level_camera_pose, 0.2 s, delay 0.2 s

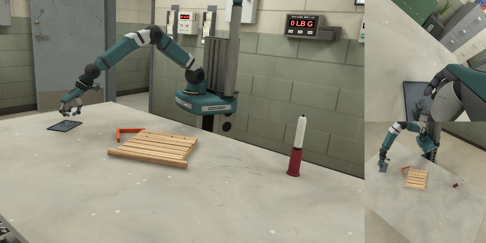R -493 444 1430, 0 100 2, -84 1 -55, 3, tips 18 34 106, 18 60 108, 6 44 74. Base. Camera 501, 2 29 96, 100 -6 0
R377611607500600502416501445003t500500500i500500500m500500500 B500500500

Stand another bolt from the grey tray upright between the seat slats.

R363619614499600502413500451001t500501499i500499499m500500495
